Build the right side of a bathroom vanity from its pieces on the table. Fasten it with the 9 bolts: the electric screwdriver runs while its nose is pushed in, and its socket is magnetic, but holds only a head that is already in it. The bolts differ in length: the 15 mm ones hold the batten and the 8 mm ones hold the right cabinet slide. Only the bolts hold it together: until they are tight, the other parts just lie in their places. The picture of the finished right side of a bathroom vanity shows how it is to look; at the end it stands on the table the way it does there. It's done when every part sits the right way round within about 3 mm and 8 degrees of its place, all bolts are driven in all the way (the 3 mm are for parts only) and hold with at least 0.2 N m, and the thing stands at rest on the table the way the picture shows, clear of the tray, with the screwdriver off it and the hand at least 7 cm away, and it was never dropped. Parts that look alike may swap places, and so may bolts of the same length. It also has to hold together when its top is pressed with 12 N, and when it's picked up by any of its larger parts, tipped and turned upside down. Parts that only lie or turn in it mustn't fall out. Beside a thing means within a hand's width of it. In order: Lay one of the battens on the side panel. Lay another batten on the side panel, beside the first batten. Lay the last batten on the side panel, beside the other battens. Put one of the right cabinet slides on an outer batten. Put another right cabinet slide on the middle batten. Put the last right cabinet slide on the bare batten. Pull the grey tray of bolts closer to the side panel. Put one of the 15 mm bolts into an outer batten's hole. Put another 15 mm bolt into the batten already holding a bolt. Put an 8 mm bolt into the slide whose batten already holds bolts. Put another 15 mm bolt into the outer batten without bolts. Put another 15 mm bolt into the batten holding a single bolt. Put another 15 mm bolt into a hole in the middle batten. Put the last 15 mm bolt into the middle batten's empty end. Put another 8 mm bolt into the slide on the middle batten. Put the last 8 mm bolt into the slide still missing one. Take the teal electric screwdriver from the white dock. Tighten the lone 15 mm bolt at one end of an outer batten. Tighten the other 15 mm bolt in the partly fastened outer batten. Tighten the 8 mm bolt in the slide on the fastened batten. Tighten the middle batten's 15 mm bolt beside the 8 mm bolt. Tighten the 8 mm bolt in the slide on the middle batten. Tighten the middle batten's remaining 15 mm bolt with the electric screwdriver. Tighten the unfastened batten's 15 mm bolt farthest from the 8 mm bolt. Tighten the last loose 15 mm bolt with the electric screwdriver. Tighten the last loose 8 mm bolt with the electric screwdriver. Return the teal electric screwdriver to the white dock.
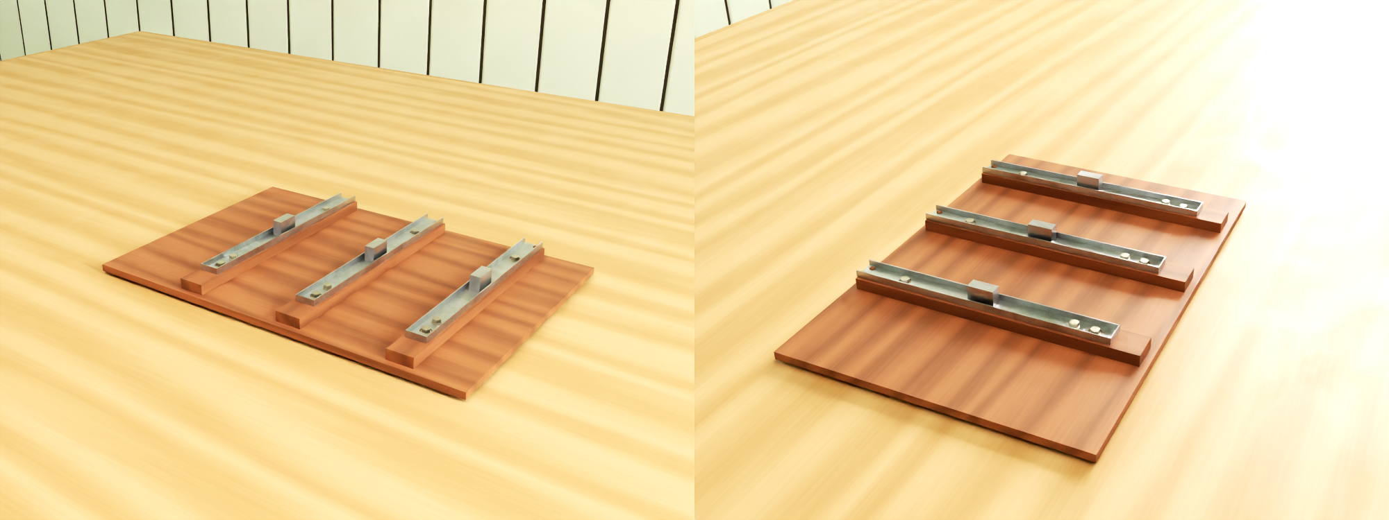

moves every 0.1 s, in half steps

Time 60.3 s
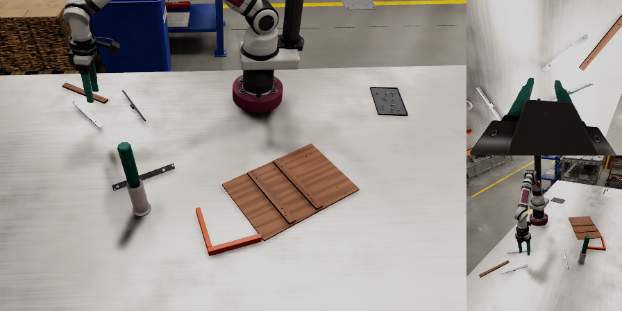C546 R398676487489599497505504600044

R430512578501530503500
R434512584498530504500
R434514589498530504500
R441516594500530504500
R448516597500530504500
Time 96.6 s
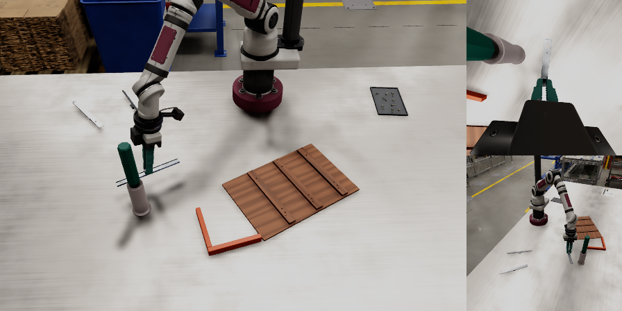C546 R447693428484598491450500587007

R583452511503468499500
R599472505503456497500
R603486491504448495500
R599496479502444496500
R599500470502442496500
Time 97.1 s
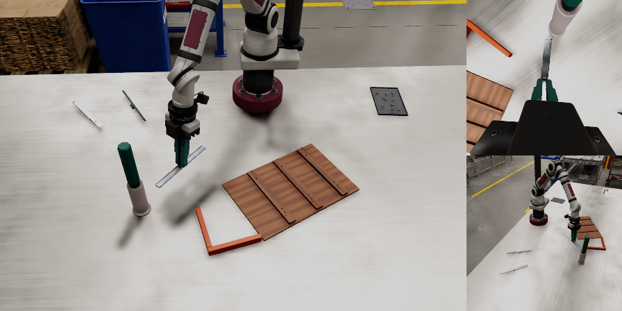C546 R472688426490599487419499559007

R598502467500440496500
R596504466500440496500
R596504466499442497500
R595504468499442497500
R595502472499440497500
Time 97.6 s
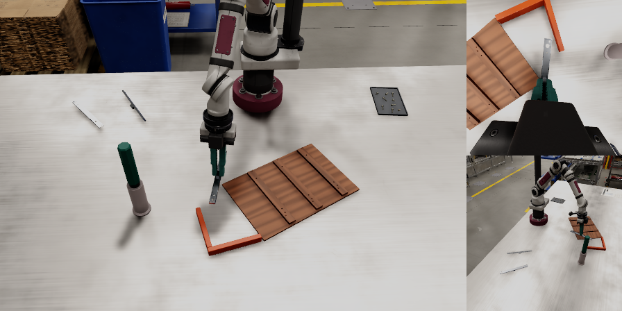C546 R496689418499599485401500511007

R595502479496440498500
R595504483496442498500
R597506489496442498500
R595516492497444497500
R587530497497450497500
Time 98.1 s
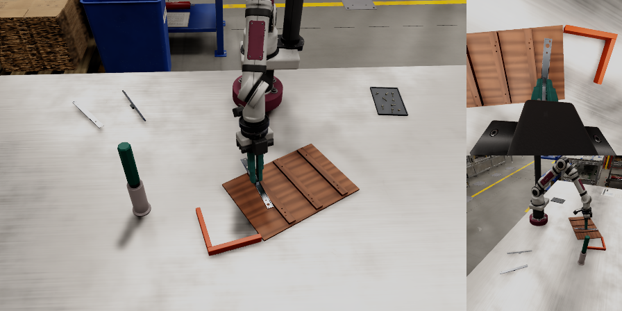C546 R518690415506598483406500466007

R564538500498464499500
R535540500498480499500
R513532501
hold
R500504500
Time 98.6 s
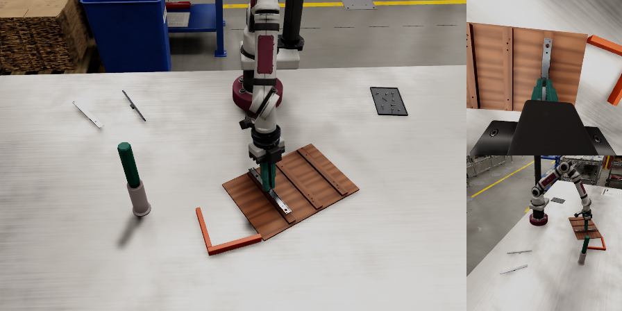C546 R527698415510598484413501450007

R500500500500498500500
hold
hold
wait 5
R500506500
R497512501
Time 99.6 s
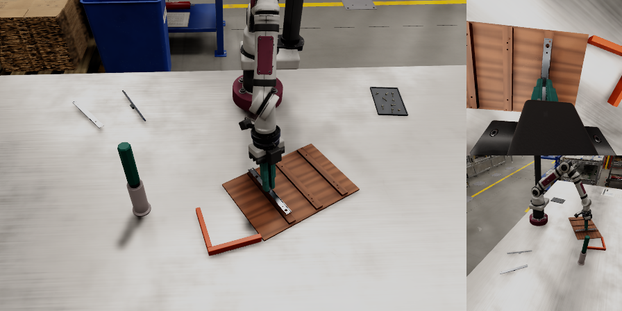C546 R527699415510598484414501449007

R497514501
R497512501
R500508500
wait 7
R500502500
R500500500500500500515
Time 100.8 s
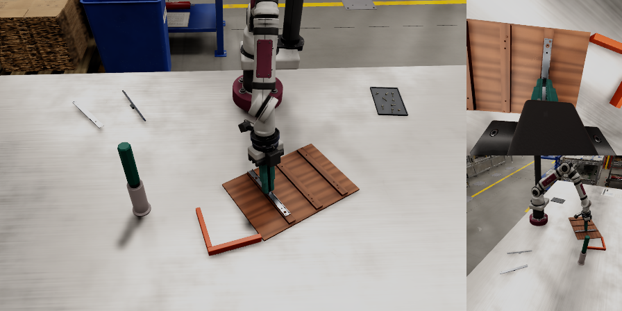C546 R526701415510598484414500450007

hold
hold
hold
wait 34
R498492499
R496474498
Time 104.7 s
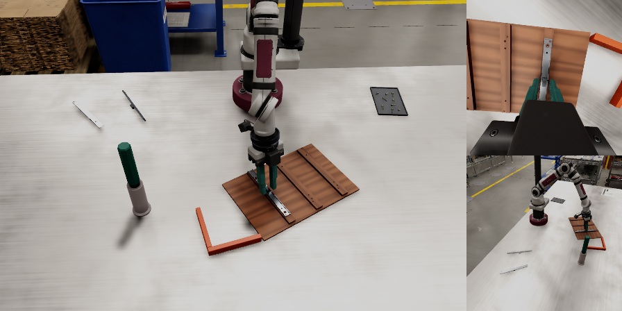C546 R526700415510598484414500450022

R485458500502500501500
R461450500501500503500
R435454504500500504528
R413470509502500505500
R399486516502500505500
